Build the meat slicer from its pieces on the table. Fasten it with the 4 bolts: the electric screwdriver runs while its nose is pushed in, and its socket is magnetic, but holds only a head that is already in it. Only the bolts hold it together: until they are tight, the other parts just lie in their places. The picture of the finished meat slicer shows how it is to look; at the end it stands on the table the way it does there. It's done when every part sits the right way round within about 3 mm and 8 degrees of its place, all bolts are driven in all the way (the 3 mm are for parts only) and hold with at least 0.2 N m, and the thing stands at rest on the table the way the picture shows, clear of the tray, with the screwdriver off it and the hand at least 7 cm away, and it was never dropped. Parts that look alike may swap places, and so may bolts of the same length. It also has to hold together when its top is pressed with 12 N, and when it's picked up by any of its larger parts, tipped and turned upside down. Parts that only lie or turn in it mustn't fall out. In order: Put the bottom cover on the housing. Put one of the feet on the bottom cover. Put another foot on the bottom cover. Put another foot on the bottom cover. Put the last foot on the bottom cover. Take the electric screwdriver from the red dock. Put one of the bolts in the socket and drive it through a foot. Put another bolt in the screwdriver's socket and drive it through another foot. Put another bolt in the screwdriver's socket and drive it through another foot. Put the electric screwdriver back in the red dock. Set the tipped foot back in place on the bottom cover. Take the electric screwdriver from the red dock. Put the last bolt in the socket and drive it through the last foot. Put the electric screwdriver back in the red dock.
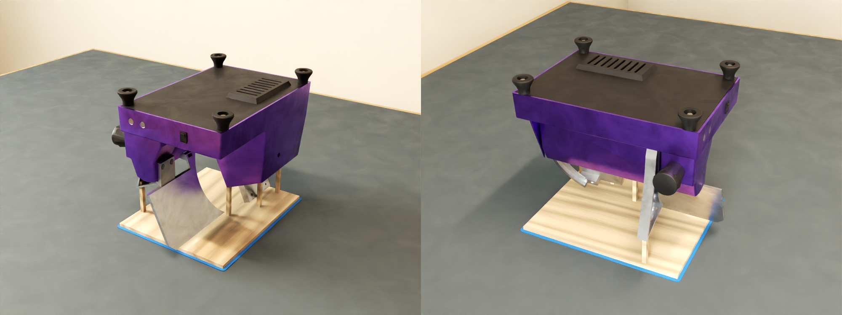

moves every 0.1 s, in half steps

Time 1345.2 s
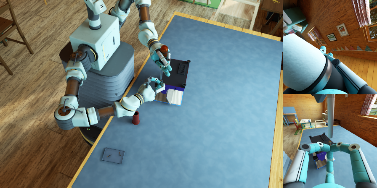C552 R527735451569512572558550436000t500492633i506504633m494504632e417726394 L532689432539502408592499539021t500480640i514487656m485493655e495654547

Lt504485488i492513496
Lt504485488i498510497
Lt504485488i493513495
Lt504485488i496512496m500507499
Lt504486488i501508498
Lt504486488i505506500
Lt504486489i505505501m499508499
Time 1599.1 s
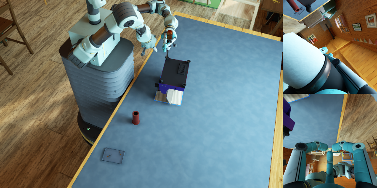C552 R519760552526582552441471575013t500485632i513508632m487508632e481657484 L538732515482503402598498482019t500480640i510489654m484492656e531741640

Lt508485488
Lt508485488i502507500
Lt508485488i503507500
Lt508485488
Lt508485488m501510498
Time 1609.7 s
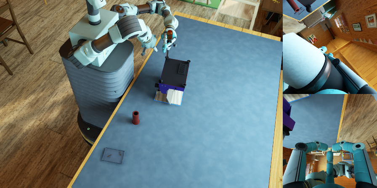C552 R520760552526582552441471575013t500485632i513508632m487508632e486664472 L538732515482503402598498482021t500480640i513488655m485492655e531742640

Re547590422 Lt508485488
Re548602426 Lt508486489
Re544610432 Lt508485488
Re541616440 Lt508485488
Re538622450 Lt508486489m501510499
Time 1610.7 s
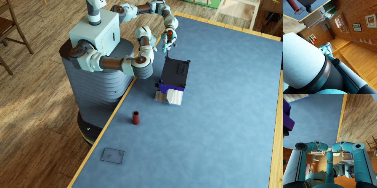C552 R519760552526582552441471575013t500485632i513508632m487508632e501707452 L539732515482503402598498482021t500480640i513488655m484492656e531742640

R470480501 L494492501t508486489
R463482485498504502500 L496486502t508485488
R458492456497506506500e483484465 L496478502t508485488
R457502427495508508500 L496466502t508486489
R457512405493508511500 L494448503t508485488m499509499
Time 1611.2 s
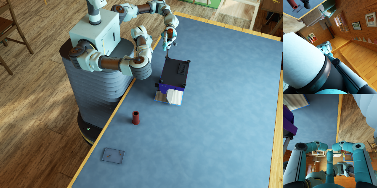C552 R513758547525583550444471578013t500485632i513508632m487508632e499703448 L539729516482501402598498482019t500480640i513488655m486493655e531741640

R458520393491508511500 L494442501t508485488
R462524387491508511500 L496438498t508486489m499509499
R462526383491510511500 L498442498t508485488
R461526381491510511500e429518402 L498452500t508485488i500509499
R457526379491510511500 L498466500t508486489
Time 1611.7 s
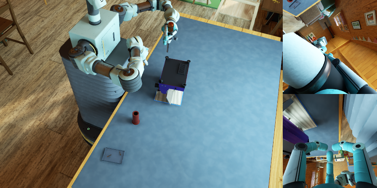C552 R505764522522588542452472583013t500485632i513508632m487508632e488704429 L538718516482501402598499482021t500480640i513488655m484492656e533735640

R457524379491510511500 Lt508485488
R459524379491510511500 Lt508485488m501510498
R459524377491510511500 Lt508486489
R459526377489510511500 Lt508485488
R461526377489510511500 Lt508485488
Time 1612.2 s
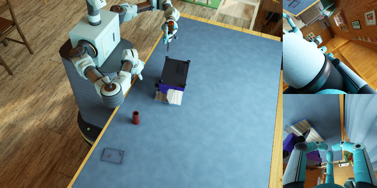C552 R497769496518592535461474588013t500485632i513508632m487508632e468708410 L538717516482501402598499482020t500480640i513488655m486493655e533734640

R461526379489510509500 Lt508486489
R463526379491510509500 Lt508485488
R461528379491510509500 Lt508485488
R459526379489512509500 Lt508486489m499509499
R457526381489512509500 L496496500t508485488m498508499
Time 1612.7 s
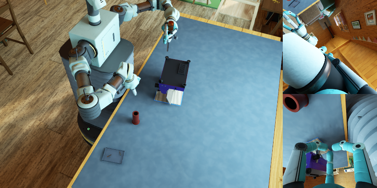C552 R489775471515595528469478592013t500485632i513508632m487508632e444713398 L538717516482501402598499482020t500480640i513488655m485492655e533734640

R458524385489512509500 Lt508485488
R458524385489510509500 Lt508486489
R460526383489510509500 Lt508485488
R461530381489512509500 Lt508485488
R464532383489512509500 Lt508486489
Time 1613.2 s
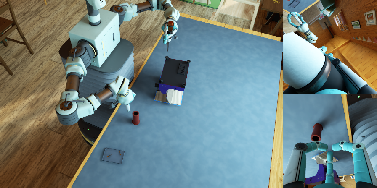C552 R482780449511597521477482596013t500485632i513508632m487508632e421718394 L538716516482501402598499482020t500480640i513488655m485492655e533734640

R464534387489512509500 Lt508485488
R466540389489510509500 Lt508485488
R466546389489510507500 Lt508486489
R466550389489512507500 Lt508485488
R464554391489512507500 Lt508485488
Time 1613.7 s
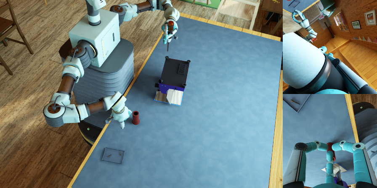C552 R475790424506599513486488598013t500485632i513508632m487508632e406722394 L538716516482501402598499482020t500480640i513488655m485492655e533734640

R465554395489512507500 Lt508486489
R465556399489512507500 Lt508485488
R465556397488512505500 Lt508485488
R467556397486510505500 Lt508486489m498508500
R467550405488510505500 Lt508485488
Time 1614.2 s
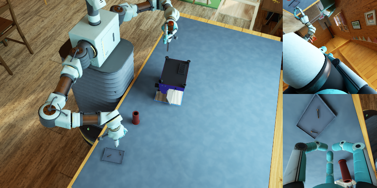C552 R468802402502600505494495600013t500485632i513508632m487508632e399726395 L538716516482501402598499482022t500480640i513488655m483491656e533734640

R473540420490508505500 Lt508485488
R479528442492508503500 Lt508486489m499509499
R485518461 Lt508485488
R492508479 Lt508485488m501510498
Lt508486489
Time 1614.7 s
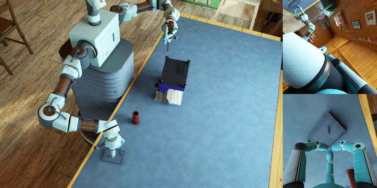C552 R465808392501600501498499600013t500485632i513508632m487508632e397727396 L538716516482501402598499482025t500480640i513488655m479489657e533734640

R498498498498500500500 Lt508485488m503511498
Lt508485488m505512497
Lt508486489m504512497
Lt508485488
Lt508485488m502510497
Lt508486489m504511497
Lt508485488m502510497
Lt508485488m503512496
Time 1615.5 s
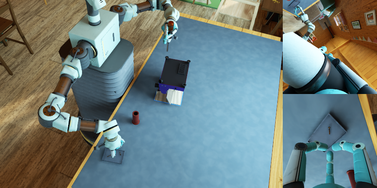C552 R465808391501600500498500600013t500485632i513508632m487508632e397727396 L538716516482501402598499482022t500480640i513488655m484491656e533734640

Lt508485488m501511496
Lt508485488m500510496
Lt508486489m499509496
Lt508486488
Lt508486488m496507499
Lt508486489m494505501
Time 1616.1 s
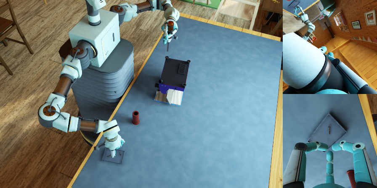C552 R465808391501600500498500600013t500485632i513508632m487508632e397727396 L538716516482501402598499482018t500478638i513488655m489496651e533734640

Lt508488490m496505501
Lt508487490m494504502
Lt508487489m497506501
Lt508487490m496505501
Lt508486489
Lt508487489m499506500
Lt508485488
Lt508486489
Lt508486489m499507500
Lt508486489m498507500
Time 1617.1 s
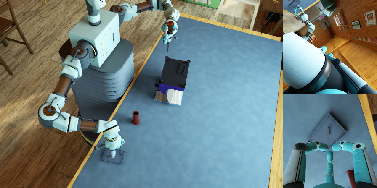C552 R465808391501600500498500600013t500485632i513508632m487508632e397727396 L538716516482501402598499482021t500480640i513488655m484491656e533734640

Lt508485488
R496502498 Lt508486488m499508499
R490510497500498500500t500501500i499499500m501499500 Lt508485488m502509498
R481524492500496500500 Lt508486489m502510498
R475534486500494500500 Lt508486489i499508500m503510498
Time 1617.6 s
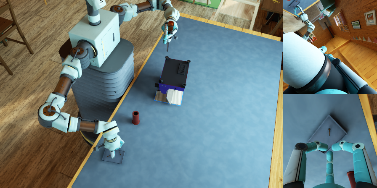C552 R463809391500600500498500600012t500486632i512507632m488507632e397727396 L538716516482501402598499482024t500480639i513488655m481489657e533734640

R473540484500492500500 Lt508486489m503510498
R473538484 Lt508485488m503511497
R479532490 Lt508486488i499509499m503511497
R490526495500498500500 Lt508485488i497509499m503511497
R496518498 Lt508486489m501510497
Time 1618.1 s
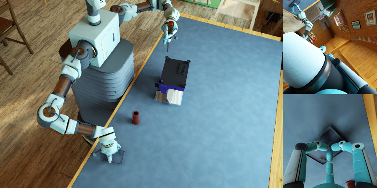C552 R459817388500600501494499600011t500486632i512507632m488507632e395728396 L538716516482501402598499482025t500479638i515486656m483490656e533734640

R500512500 Lt508487490i496510498m503511496
R498506502 Lt508485488i493512497m501510497
Ri500500501m500500501 Lt508486489i492513497m501510496
Lt508485488i491514496m500509496
Rt500500501 Lt508486489i497511498
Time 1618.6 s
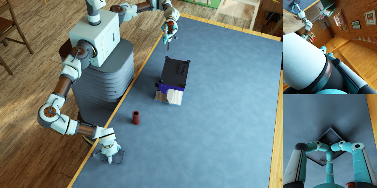C552 R459818388500600500494500600010t500487632i512506632m489506632e396729396 L538716516482501402598499482017t500480640i513487656m489495652e533734640

Lt508485488i492514496
Rt500499502 Lt508486489m497505500
Ri500501502 Lt508485488m494503502
Rm499501502 Lt508486489i500510498m496504501
Lt508485488m495504501
Rt500500501i500500501m500500501 Lt508486489i500510498
Rt500502499i497499498m503498498 Lt508485488i494514496m497504501
Rt500504497i494497496m506497496 Lt508486489i500510497
Rt500505498i493496496m507496496 Lt508485488i500510497
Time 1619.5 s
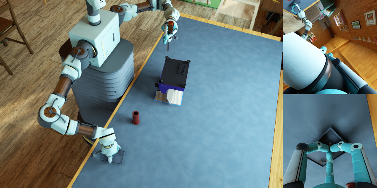C552 R459819388500600501494499600002t500490630i508504630m492504630e396729396 L538716516482501402598499482019t500480640i511488655m486493654e533734640

Rt500503499 Lt508486489i497512496
Rt500500501i498499500m502499500 Lt508485488i501509497m499506500
Lt508486489i502508498
Rt500501501 Lt508485488i503507499m499507500
Rt500501500 Lt508486489i506505501m498507500
Lt508486488i507504502m498507500
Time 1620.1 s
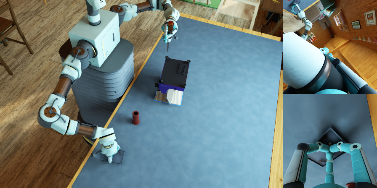C552 R459819388500600501494499600001t500491630i507504630m493504630e396729396 L538716516482501402598499482017t500480640i508492651m485491656e533734640

Rt500501500 Lt508486489i507503502
Lt508486489i505504502m500509499
Lt508486489m502511498
Lt508486489i503505501
Lt508485488i501506500m502511498
Ri497499499 Lt508486489m501511498
Lt508486489i501506500
Lt508485488
Lt508485488
Lt508485488
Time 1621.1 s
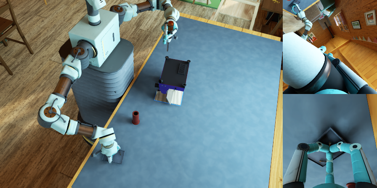C552 R459819388500600501494499600001t500491630i507504630m493504630e396729396 L538716516482501402598499482023t500480640i514486656m484491656e533734640

Lt508485488m499510499
Lt508486489
Lt508485488i499508499
Lt508485488i499509499m500510498
Lt508486489m501511498
Lt508485488i499509499
Lt508485488i499509499m500510498
Lt508486489m501510498
Lt508485488i499509499
Lt508485488
Lt508486489
Lt508485488
Lt508485488
Lt508486489m499509499
Lt508485488
Lt508485488i499510498m499509499
Lt508486489m500509499
Lt508485488i499510498
Lt508485488i499509499
Lt508486489i501508500m500509499
Lt508485488
Lt508485488m500509499
Lt508486489i500509499
Lt508485488
Lt508485488m503511498
Lt508486489m504511497
Lt508485488i500510499
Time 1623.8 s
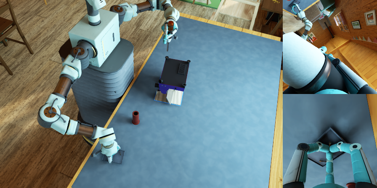C552 R459819388500600501494499600001t500491630i507504630m493504630e396729396 L538716516482501402598499482022t500480640i513487655m482491656e533734640

Lt508485488m503510497
Lt508486489m503510497
Lt508485488i499510498m503510497
Lt508485488m503510497
Lt508486489
Lt508485488
Lt508485488m499508499
Lt508486489i502508500m498507500
Lt508485488
Lt508485488i501509499m498507500
Lt508486489i501509499
Lt508485488m498507500
Lt508485488m497507500
Lt508486489m497507500
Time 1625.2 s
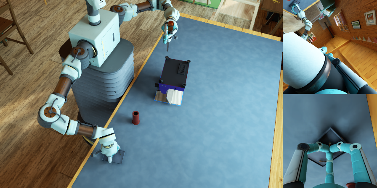C552 R459819388500600501494499600001t500491630i507504630m493504630e396729396 L538716516482501402598499482020t500480640i511488655m484491656e533734640

Lt508485488
Lt508485488m499508499
Lt508486489i502508500m499508499
Lt508485488
Lt508485488i502508500m501509498
Lt508486489
Lt508485488m503510498
Lt508485488i501509499
Lt508486489
Lt508485488i500510499
Lt508485488i499510499
Lt508486489m501509498
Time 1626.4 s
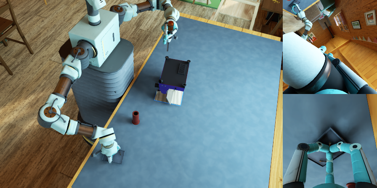C552 R459819388500600501494499600001t500491630i507504630m493504630e396729396 L538716516482501402598499482021t500480640i514487656m486493655e533734640

Lt508485488
Lt508485488i499509499
Lt508486489i500509499m500509499
Lt508485488m501509499
Lt508485488m500509499
Lt508486489i498510498m500509499
Lt508485488
Lt508485488i498510498m500509498
Lt508486489m500508499
Lt508485488m501509498
Lt508485488i500509499m501509498
Lt508486489
Lt508485488m501509498
Lt508485488i501508499
Lt508486489m501509498
Lt508485488m499508499
Lt508485488i503507500m498508500
Lt508486489
Lt508485488m499508499
Lt508485488i501508500
Lt508486489
Lt508485488i501508500
Lt508485488
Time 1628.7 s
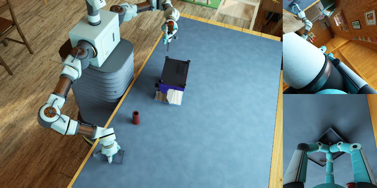C552 R459819388500600501494499600001t500491630i507504630m493504630e396729396 L538716516482501402598499482022t500480640i516486656m485492655e533734640

Lt508486489i501508500
Lt508485488
Lt508485488i498510499m499508499
Lt508486489i497511498
Lt508485488i497511498
Lt508485488i498510498
Lt508486489i497510498
Lt509485488
Lt508485488m498508500
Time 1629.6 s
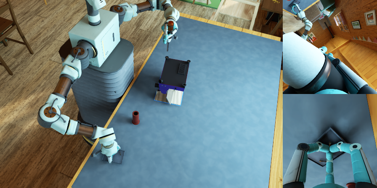C552 R459819388500600501494499600001t500491630i507504630m493504630e396729396 L538716516482501402598499482020t500480640i512488655m485492655e533734640

Lt508486489
Lt509485488m500509499
Lt508485488
Lt508486489m505512497
Lt509485488m506512497
Lt508485488i500508499m507513496
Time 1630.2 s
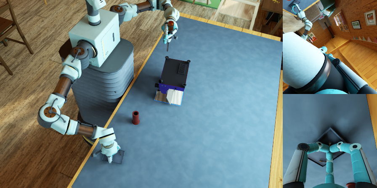C552 R459819388500600501494499600001t500491630i507504630m493504630e396729396 L538716516482501402598499482021t500480640i512488655m483490656e533734640

Lt508486488m507514496
Lt509485488m501511497
Lt508486489m506513496
Lt508487490m500510497
Lt509485488m500510497
Lt508485488i501507500m499510497
Lt509485488m505513495
Lt508486489i501507500m503511496
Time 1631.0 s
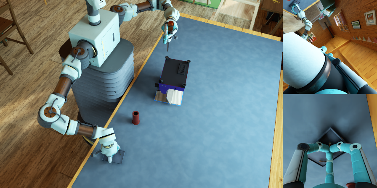C552 R459819388500600501494499600001t500491630i507504630m493504630e396729396 L538716516482501402598499482019t500480640i513487656m487493654e533734640

Lt509485488m498508497
Lt508486489i501508499m494506500
Lt509485488i501508499m493505500
Lt508486489i500508499m492504501
Lt509485488i499509499m492504501
Lt508486489m492504502
Lt509486488m492504502
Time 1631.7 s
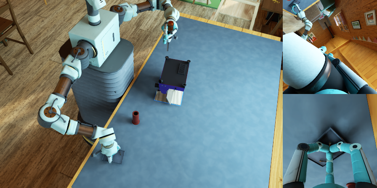C552 R459819388500600501494499600001t500491630i507504630m493504630e396729396 L538716516482501402598499482022t500480640i513487656m483492655e533734640

Lt508486489m494505501
Lt509486489i499509499m498507500
Lt509487490m500508499
Lt509485488m501509499
Lt508486489m502509498
Lt509485488m503509498
Lt509485488
Lt508486488m502509498
Lt509485488
Lt509486489i499510498
Lt509487490m501509499
Lt509485488i499509498
Lt508486489i500509499m500508499
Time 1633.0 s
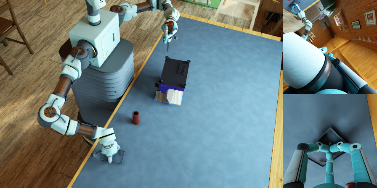C552 R459819388500600501494499600001t500491630i507504630m493504630e396729396 L538716516482501402598499482018t500480640i511489655m486493655e533734640

Lt508486488i499509498m500508499
Lt509485488m500508499
Lt509486488i500509499
Lt509487490
Lt509487489m501508499
Lt509487490i502508500
Lt509486489i502507500m503510498
Lt509487490i503507500
Lt509485488i503507500m504511497
Lt509486489
Lt509486488i502507500
Lt509486488
Lt509486489m500509498
Lt509486489
Lt509487490
Lt509486489m500509499
Lt509486489i499509499m499509499
Lt509486488
Lt509485488i498509499m498508499
Lt509486489
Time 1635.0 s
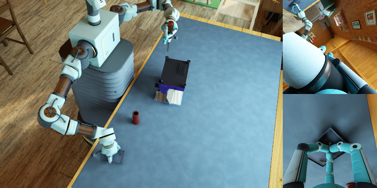C552 R459819388500600501494499600001t500491630i507504630m493504630e396729396 L538716516482501402598499482021t500479639i516486656m487493654e533734640

Lt509487490i497510498
Lt509486489m498508500
Lt509486489
Lt509486489m497508500
Lt509485488m498508499
Lt509485488m497508499
Lt509486489i500508499m498509499
Lt509486488m501510499
Lt509486489
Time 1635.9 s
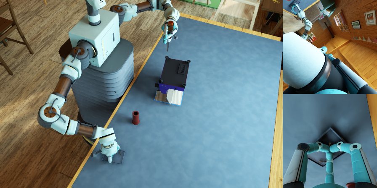C552 R459819388500600501494499600001t500491630i507504630m493504630e396729396 L538716516482501402598499482023t500480639i512488655m481490656e533734640

Lt509486489i501507499m503511498
Lt509486489
Lt509486488
Lt509486489i500508499m502511498
Lt509486489
Lt509486489m502510497
Lt509486488
Lt509486489
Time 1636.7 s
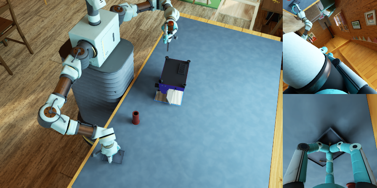C552 R459819388500600501494499600001t500491630i507504630m493504630e396729396 L538716516482501402598499482018t500479639i511489654m486493655e533734640

Lt509486489m501509498
Lt509486489i501507500m501509498
Lt509486489
Lt509486489i502506500
Lt509486488i502506500m499508499
Lt509486489i502506500
Lt509486489m498508500
Lt509487490
Lt509486489m498508500
Lt509486489i500508499m497507500
Lt509485488
Lt509485488i499508499m498508499
Lt509486489m500509499
Lt509485488m501510498
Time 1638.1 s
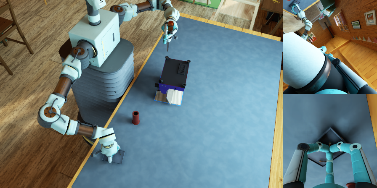C552 R459819388500600501494499600001t500491630i507504630m493504630e396729396 L538716516482501402598499482024t500480640i513487655m481490657e533734640

Lt509486489m500509499
Lt509486488i500508499m499509499
Lt509486489m502510498
Lt509486489
Lt509487490i500508500m507513496
Lt509486489m508513496
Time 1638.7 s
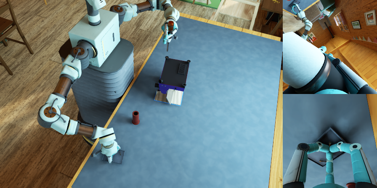C552 R459819388500600501494499600001t500491630i507504630m493504630e396729396 L538716516482501402598499482023t500480640i513487656m483491656e533734640

Lt509485488m503511497
Lt509486489i500508499m507513495
Lt509485488i498510499m501510497
Lt509486489i496511498m507513495
Lt509485488i495511498m500509497
R498498500 Lt509486489i495511498
R498492502 Lt509485488i495511498m499509496
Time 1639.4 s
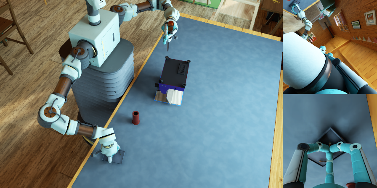C552 R459819388500600501494499600001t500491630i507504630m493504630e396729396 L538716516482501402598499482022t500480640i516485656m486492655e533734640

R498478502 Lt509486489m499508497
R498458502 Lt509485488i496512497m495506499
R498434502t500502500m503499499 Lt509486489m493504501
R496416502 Lt509485488i496512497m492503502
R496402500 Lt509486489i498511497m496505501
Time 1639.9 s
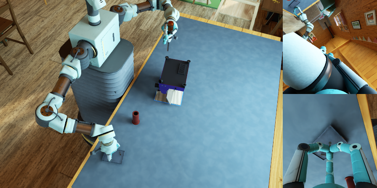C552 R459810388500600501494499600001t500492631i507504631m493504631e393727397 L538716516482501402598499482021t500480640i514486656m485494654e533734640

R496400500t500502499i497498498 Lt509485488i496512497m494504501
R498416502 Lt509486489i498511497m496505500
R500438502 Lt509485488i497512496m497505500
R500462502 Lt509486489i499511497m497505500
Lt509485488i502510497
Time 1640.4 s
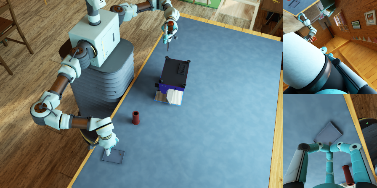C552 R459796388501600501494499600000t500492631i507504631m493504631e390725398 L538716516482501402598499482020t500480640i511488655m484493655e533734640

Lt509486489i502509497m498506500
Lt509486489
Lt509486489i505506499m499506500
Lt509486488i506505501m501507499
Lt509486489i507504502m502508499
Lt509486489i504505501
Lt509487490i504504501
Rt500503498i497498499 Lt509486489i502505501m501509499
